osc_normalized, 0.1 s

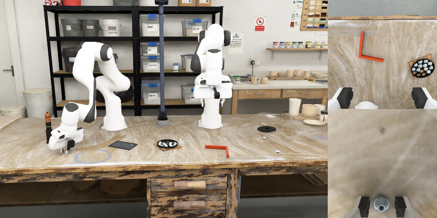R 507 -588 20, -22 -26 -94, -75 66 0, 34. L 605 231 294, 0 0 -100, 0 -100 0, 80. Camera 2013 -113 618, -97 6 -24, 6 100 0

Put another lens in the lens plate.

[0.001, 0.000, -0.003, 0.000, 0.000, 0.000, 0.16, 0.000, 0.000, 0.000, 0.000, 0.000, 0.000, -1.00]
